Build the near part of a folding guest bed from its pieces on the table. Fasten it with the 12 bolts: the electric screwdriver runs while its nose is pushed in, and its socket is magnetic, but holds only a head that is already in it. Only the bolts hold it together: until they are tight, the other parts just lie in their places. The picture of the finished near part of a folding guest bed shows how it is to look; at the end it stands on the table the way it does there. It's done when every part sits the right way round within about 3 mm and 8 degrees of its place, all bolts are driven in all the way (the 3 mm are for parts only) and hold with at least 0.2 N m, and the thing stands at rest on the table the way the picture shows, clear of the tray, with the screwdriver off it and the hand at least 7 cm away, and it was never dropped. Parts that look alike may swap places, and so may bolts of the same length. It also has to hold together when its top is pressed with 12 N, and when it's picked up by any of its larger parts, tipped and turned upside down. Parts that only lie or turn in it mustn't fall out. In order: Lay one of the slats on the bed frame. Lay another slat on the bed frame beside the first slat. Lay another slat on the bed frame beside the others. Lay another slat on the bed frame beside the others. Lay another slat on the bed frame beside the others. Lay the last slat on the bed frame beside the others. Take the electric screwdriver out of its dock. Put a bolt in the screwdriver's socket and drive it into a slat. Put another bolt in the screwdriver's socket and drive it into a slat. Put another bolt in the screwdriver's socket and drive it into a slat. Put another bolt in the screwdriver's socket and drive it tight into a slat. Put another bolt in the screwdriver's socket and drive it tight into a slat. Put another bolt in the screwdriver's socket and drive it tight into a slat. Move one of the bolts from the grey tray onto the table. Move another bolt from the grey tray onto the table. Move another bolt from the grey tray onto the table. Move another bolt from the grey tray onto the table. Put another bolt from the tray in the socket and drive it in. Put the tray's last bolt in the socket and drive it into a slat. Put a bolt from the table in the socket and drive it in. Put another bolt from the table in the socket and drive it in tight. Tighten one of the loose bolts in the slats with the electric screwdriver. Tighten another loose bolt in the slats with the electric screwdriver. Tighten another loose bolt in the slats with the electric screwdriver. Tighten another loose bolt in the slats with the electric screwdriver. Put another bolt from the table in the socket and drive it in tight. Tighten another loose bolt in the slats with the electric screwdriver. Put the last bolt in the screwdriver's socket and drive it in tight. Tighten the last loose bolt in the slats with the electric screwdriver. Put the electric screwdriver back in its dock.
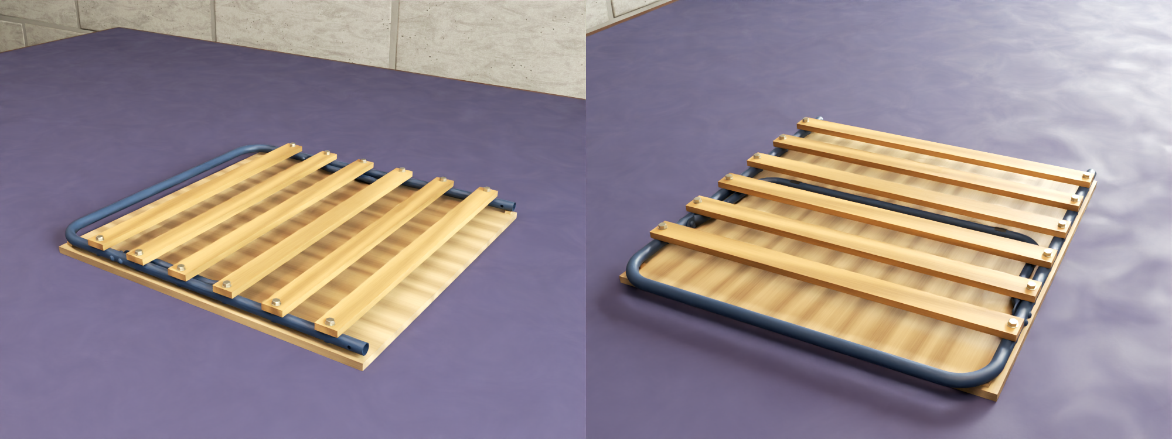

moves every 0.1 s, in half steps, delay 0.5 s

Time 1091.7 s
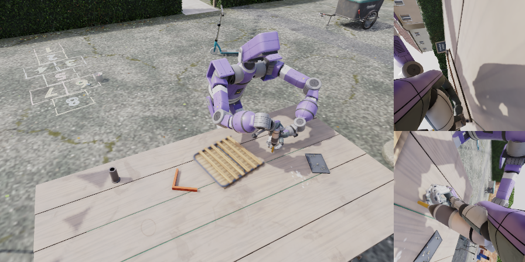C540 R611718492575561474517520597000t570593579i521543589m505540576r487544550e533714530 L605759509459546421589500454000t518459606i519447607m507456568r490459560e676704593

hold
hold
hold
hold
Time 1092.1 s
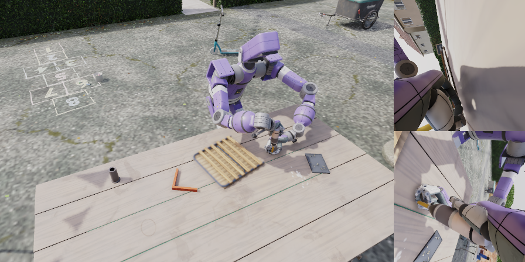C540 R611718492575561474517520597000t570593579i521543589m505540576r487544550e533714530 L603763506458546422588500453000t518459606i519447607m507456568r490459560e673707590

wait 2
L500502500
hold
L500504500
hold
L498504501
L500500500
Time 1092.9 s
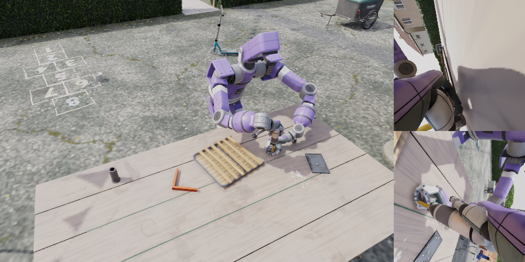C540 R611718493575561474517520597000t570593579i521543589m505540576r487544550e533714530 L603764505458546421588500453000t518459606i519447607m507456568r490459560e673707590

hold
hold
hold
hold
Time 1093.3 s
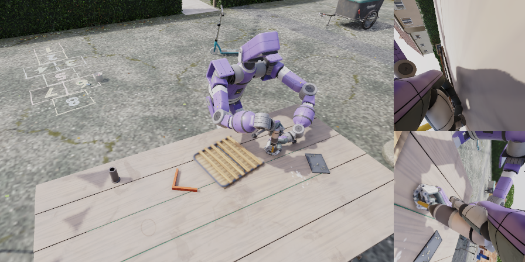C540 R611717493575561474517520597000t570593579i521543589m505540576r487544550e533714530 L603764505458546421588500453000t518459606i519447607m507456568r490459560e672708590

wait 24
R498500501
R497504504
R494510505 L498502501
R492514506
R494514505
R497510504 L501504502
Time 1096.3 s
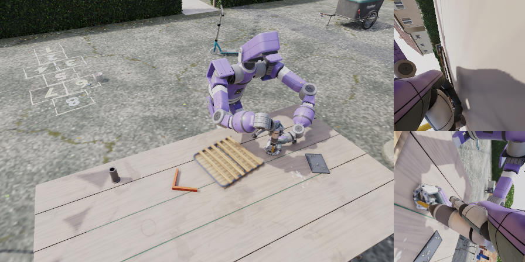C540 R611718493575561474517520597000t570593579i521543589m505540576r487544550e533714530 L603764505458546421588500453000t518459606i519447607m507456568r490459560e672708590

R499508503 L501502502
R499506503
R499504503
hold
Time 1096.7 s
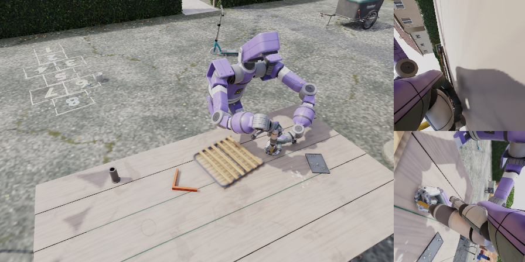C540 R610720494575561474517520597000t570593579i521543589m505540576r487544550e531716531 L603764505458546421588500453000t518459606i519447607m507456568r490459560e672708590

R501500502 Lt501498499
R501500502
R501502502
hold
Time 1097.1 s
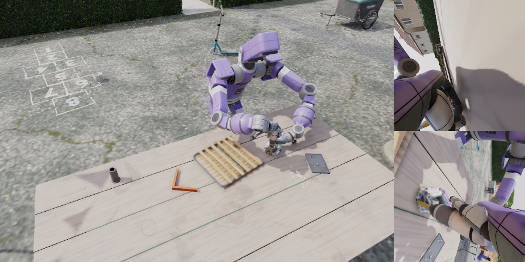C540 R610722494575561474517520597000t570593579i521543589m505540576r487544550e530717531 L603764505458546421588500453000t517459606i519447607m507456568r490459560e672708590

R501502502
R501502502
hold
hold
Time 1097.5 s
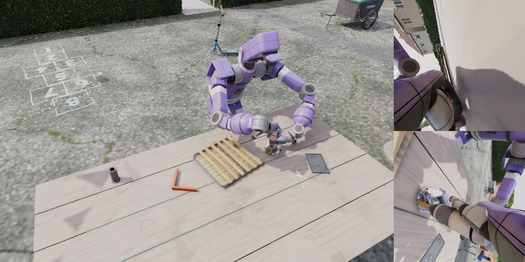C540 R610723494575561474517520597000t570593579i521543589m505540576r487544550e530718531 L603764505458546421588500453000t518459606i519447607m507456568r490459560e672708590

Rr500502497
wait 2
Rm500501493
Lt502495498i501504498m500500499r500500499
Lt502495497m500500497r500499498
Li501505497r500499497
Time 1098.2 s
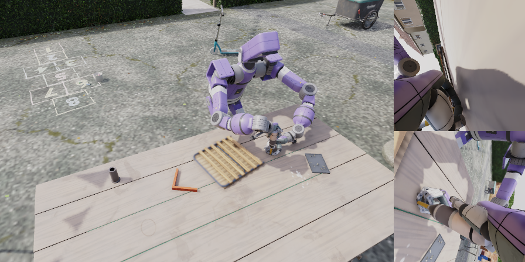C540 R610723494574562475517520597000t570593579i521542589m505540576r487543550e530718531 L603764505458546421588500453000t518459606i519447608m507456568r490459560e672708590

Lm500500497
Lm500499498r500499498
Lm500499498
hold
R502502499
R503504501
R503506501
R503506501r501502497
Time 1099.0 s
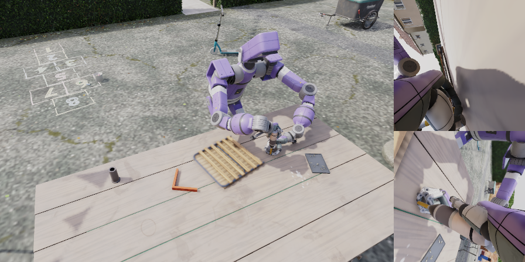C540 R610723494574562475517520597000t570593579i521542589m505540576r487543550e531718531 L603764505458546421588500453000t518459606i519447607m507455563r490457556e672708590

R503506501
R503506501
Lt502494497i501504498
hold
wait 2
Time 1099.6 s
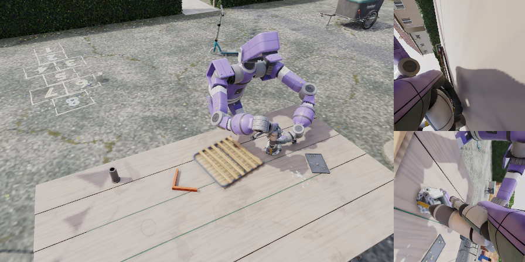C540 R610724495574562475517520597000t570593579i521542589m505540576r487543550e531718531 L603764505458546421588500453000t518459606i519447607m507455563r490457556e672708590

R500504500
hold
hold
hold
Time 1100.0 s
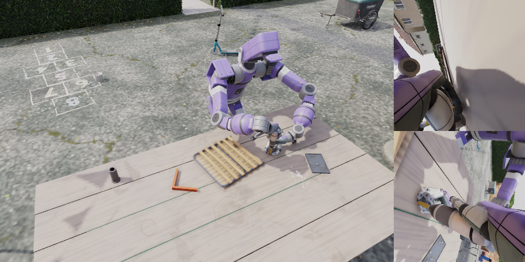C540 R610724495574562475516520597000t570593579i521542589m505540576r487543550e531718531 L603764506458546421588500453000t518459606i519447608m507455563r490457556e672708590

R502502499
R499498498
R499496498
R497492499
